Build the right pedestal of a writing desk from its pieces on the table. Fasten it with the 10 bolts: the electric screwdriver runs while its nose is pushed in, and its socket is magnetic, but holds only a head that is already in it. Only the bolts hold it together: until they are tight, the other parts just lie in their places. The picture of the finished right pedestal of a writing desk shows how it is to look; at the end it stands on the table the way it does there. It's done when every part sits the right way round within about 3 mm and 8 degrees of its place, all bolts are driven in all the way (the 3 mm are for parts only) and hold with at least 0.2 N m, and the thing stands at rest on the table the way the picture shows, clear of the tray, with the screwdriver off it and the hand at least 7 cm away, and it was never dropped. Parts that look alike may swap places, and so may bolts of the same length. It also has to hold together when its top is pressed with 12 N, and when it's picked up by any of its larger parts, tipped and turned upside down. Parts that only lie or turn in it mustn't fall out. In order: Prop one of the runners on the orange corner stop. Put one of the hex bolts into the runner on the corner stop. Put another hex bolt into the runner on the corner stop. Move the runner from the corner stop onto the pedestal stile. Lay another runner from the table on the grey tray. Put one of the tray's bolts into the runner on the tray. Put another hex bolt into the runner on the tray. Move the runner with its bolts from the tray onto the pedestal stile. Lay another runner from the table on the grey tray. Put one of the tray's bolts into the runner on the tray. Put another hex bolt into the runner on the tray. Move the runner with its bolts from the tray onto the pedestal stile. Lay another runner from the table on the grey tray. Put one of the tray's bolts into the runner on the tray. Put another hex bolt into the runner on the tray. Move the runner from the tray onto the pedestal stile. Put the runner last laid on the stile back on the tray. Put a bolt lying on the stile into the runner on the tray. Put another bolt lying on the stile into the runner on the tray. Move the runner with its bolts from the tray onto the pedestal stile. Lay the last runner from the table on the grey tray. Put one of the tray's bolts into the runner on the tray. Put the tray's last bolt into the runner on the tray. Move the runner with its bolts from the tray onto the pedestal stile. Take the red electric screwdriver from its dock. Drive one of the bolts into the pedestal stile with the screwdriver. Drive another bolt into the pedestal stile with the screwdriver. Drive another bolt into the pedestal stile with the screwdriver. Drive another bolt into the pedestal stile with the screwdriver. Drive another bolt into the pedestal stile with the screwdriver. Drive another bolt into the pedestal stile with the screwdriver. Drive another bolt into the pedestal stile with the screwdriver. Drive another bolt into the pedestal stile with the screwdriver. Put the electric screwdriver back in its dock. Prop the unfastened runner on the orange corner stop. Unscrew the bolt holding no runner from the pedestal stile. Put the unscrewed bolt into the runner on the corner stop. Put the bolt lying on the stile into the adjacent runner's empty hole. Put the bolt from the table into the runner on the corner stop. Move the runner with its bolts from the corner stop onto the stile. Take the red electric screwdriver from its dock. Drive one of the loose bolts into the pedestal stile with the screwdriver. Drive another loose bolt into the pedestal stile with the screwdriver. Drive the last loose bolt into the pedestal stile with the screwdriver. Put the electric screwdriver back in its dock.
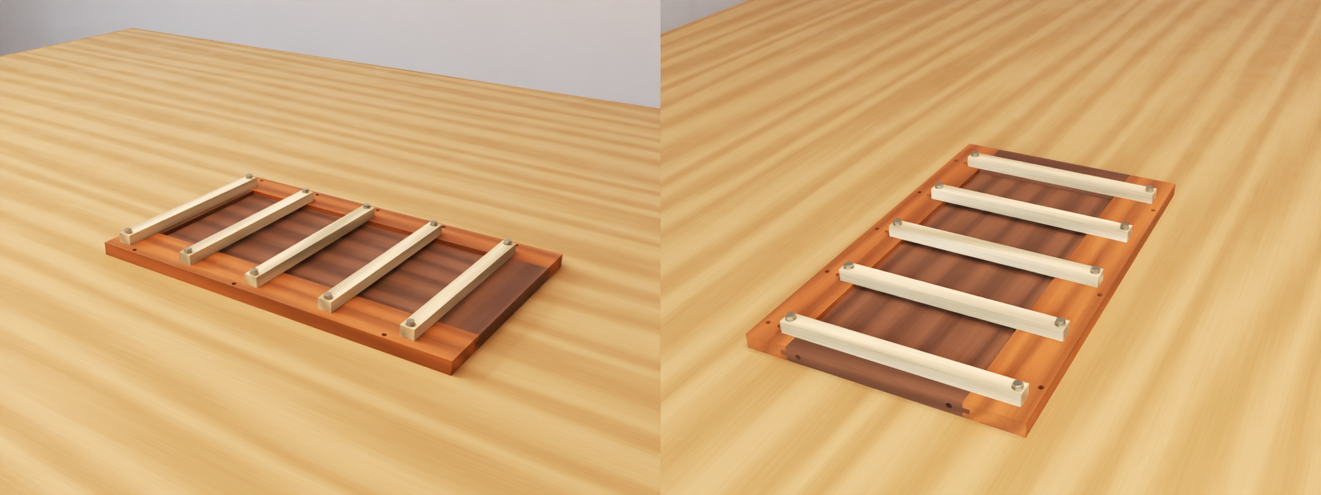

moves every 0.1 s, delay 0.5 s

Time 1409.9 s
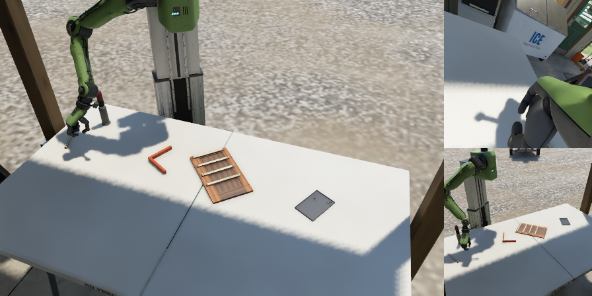C540 R332772601506600498413504451008t517531606i518563608m506543574r490540566e342666662

R476515522500515504500
R481511517500512503500
R487508513500509502500
R492504507500505502500
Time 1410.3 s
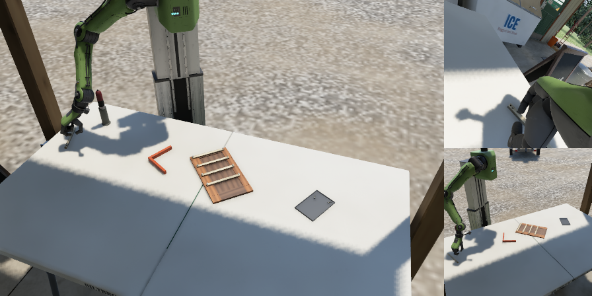C540 R316784615501600498402500478008t517531606i518563608m506543574r490540566e349675665

hold
hold
hold
R500499500
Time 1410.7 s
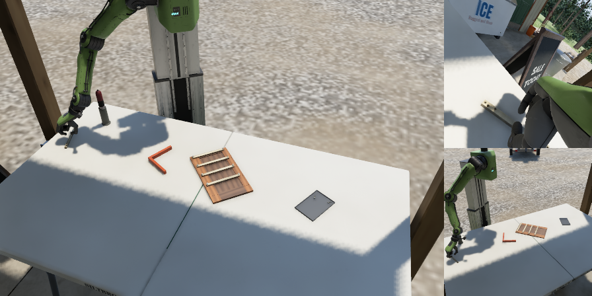C540 R307789624496600498400496497008t517531606i518563608m506543574r490540566e354681663

hold
hold
hold
hold
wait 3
